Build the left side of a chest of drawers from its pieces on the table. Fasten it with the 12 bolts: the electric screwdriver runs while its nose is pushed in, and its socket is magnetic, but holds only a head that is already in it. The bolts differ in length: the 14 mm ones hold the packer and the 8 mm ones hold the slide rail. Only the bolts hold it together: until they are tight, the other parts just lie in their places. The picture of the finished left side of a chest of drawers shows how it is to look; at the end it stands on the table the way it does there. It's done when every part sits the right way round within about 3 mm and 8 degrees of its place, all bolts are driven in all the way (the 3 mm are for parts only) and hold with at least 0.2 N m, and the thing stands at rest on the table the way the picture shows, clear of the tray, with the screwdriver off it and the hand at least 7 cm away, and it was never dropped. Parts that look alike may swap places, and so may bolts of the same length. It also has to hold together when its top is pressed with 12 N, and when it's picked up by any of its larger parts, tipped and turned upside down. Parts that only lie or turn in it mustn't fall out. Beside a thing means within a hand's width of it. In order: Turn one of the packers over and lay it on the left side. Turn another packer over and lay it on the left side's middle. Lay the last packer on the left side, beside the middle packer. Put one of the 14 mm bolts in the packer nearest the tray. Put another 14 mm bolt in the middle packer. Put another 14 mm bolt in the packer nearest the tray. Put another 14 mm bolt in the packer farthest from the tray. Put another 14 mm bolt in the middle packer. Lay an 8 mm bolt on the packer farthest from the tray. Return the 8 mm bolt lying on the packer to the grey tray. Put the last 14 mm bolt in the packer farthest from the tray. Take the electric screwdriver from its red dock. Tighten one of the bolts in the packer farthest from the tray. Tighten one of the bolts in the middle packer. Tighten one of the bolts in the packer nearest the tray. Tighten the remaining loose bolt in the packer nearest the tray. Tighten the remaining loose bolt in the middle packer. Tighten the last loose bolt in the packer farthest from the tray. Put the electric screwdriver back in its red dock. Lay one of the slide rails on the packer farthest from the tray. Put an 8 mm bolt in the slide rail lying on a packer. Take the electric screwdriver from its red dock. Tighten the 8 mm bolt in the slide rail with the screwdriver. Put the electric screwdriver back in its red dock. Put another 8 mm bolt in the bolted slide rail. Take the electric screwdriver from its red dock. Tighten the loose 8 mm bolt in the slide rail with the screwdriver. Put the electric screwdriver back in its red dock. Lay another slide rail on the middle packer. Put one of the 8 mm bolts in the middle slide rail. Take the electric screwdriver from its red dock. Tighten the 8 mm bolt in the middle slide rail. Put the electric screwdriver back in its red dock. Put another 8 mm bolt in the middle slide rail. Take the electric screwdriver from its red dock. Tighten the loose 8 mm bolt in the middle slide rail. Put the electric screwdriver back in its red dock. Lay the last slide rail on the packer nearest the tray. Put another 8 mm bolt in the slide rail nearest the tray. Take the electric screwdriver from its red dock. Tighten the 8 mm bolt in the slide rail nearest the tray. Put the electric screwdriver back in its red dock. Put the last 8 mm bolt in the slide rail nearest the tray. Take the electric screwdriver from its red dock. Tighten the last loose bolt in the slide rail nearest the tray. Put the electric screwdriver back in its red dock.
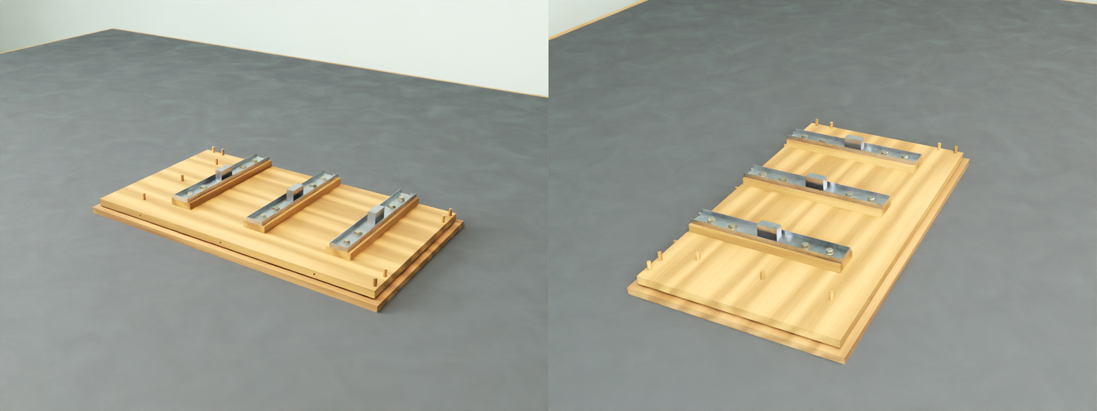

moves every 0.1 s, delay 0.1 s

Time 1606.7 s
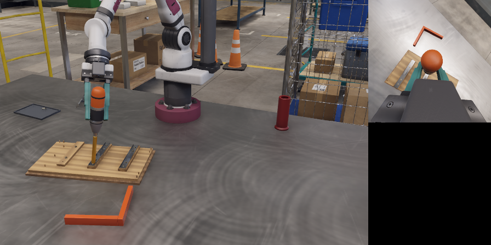C524 R444601477505581441405486473034

R495499500500500497500
R494499501500501497500
R494499501500501496500
R495499501500500497500
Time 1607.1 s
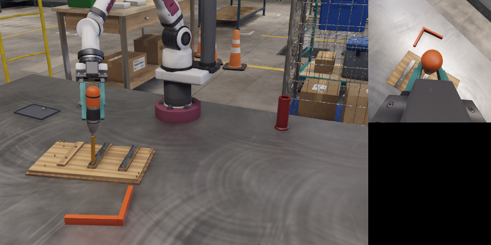C524 R441600477510580441404492473034

R495499501500500497500
R495499501500500497500
R495499501500500497500
R495499501500500496500
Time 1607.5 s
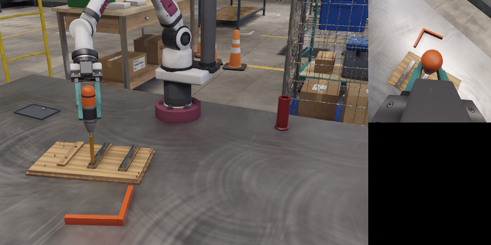C524 R439600477515579441404497472034

R496500501
hold
hold
R500501500
